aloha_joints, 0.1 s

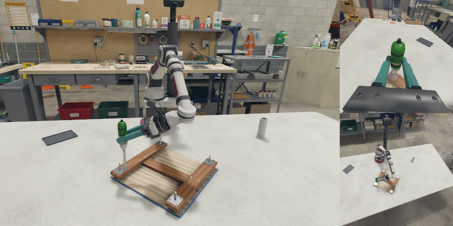R joints -9 53 81 -93 104 -76, 436 -143 934, -16 -90 -41, -98 17 0, 31. Camera 1093 -66 1278, -92 13 -36, 13 99 2
[-0.159, 0.930, 1.406, -1.623, 1.824, -1.331, 0.39]

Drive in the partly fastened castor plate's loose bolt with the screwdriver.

[-0.158, 0.932, 1.408, -1.617, 1.815, -1.322, 0.00]
